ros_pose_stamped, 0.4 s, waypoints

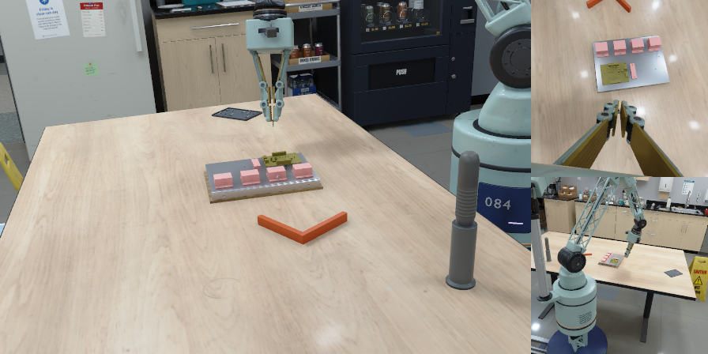R 143 -590 122, 26 9 -96, 33 -94 1, 5. Base. Camera 1488 57 550, -83 -42 -38, -43 90 -6
pose: {position: {x: 0.1429, y: -0.5904, z: 0.1217}, orientation: {x: -0.976, y: -0.167, z: -0.137, w: 0.020}}
gripper: {position: 0.0054}
base: {forward: 0.0000, left: 0.0000, turn_left: 0.000}

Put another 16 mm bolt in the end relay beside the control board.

pose: {position: {x: 0.2670, y: -0.4820, z: 0.1145}, orientation: {x: -0.966, y: -0.258, z: 0.023, w: -0.005}}
gripper: {position: 0.0000}
base: {forward: 0.0001, left: 0.0000, turn_left: 0.000}
